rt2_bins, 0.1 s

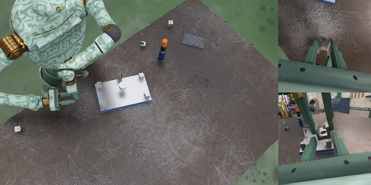R 401 -137 170, 51 86 -4, 85 -50 17, 40. L 407 -115 196, 20 -1 -98, 85 -49 18, 30. Base. Camera 1123 -407 1795, -29 32 -90, 66 75 6

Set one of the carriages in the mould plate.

0 124 121 128 128 128 128 163 127 132 127 130 129 120 255 128 128 128
